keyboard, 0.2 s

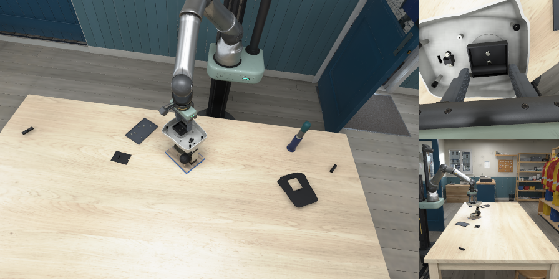R -35 815 642, 4 100 3, -69 0 72, 60. Base. Camera 1788, 8 82 57, 100 -9 0

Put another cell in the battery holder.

> r7
